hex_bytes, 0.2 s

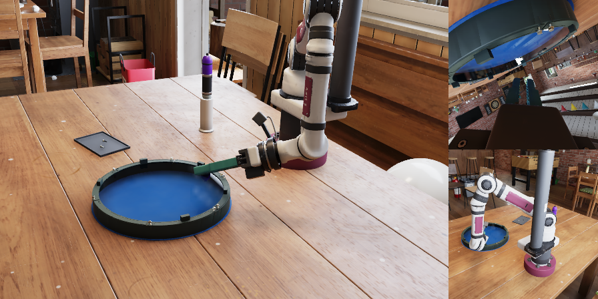R -36 492 983, -94 33 12, -27 -47 -84, 11. Camera 585, 1 41 91, 100 -3 0

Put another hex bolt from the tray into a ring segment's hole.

75E76C8E093875FA98DC7
